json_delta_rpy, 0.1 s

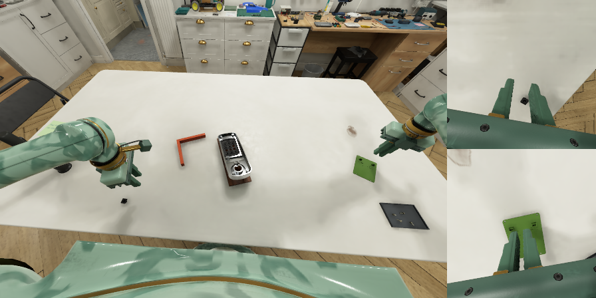R 515 -574 832, 0 1 -100, -49 -87 -1, 8. L 331 297 862, 1 0 -100, -96 -29 -1, 24. Base. Camera 159 5 1310, 57 4 -82, 7 -100 0

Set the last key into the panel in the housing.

{"right": {"grip": 0.08}, "left": {"position": {"x": -10.5, "y": 14.4, "z": -6.1}}}
